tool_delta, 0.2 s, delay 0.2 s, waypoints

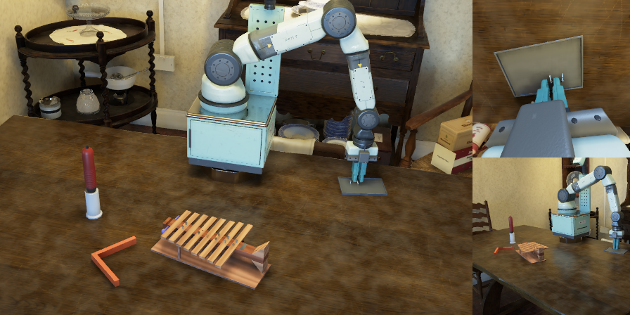R 443 1053 1656, 1 100 -5, -100 1 -1, 11. Camera 1072, 2 51 86, 100 -4 0

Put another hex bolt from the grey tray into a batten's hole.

R500501506500500499500
